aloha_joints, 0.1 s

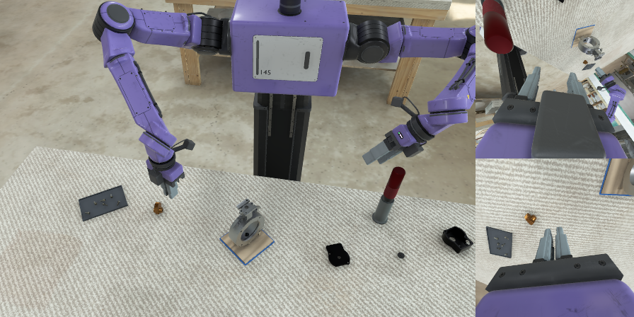R joints 132 50 26 109 -54 -65 86, 469 -306 159, -1 0 -100, 50 87 -1, 10. L joints 168 85 12 122 -30 -83 85, 396 253 279, -2 -59 -81, 56 -68 48, 56. Torso joints 782. Camera 1136 -5 1008, -69 -10 -72, -12 99 -3
[2.930, 1.480, 0.211, 2.137, -0.523, -1.448, 1.475, 0.59, 2.303, 0.873, 0.449, 1.907, -0.941, -1.143, 1.504, 0.11, 0.782]

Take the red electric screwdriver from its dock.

[2.870, 1.485, 0.334, 2.177, -0.681, -1.656, 1.284, 0.59, 2.389, 0.969, 0.263, 1.874, -0.973, -1.101, 1.748, 0.11, 0.780]
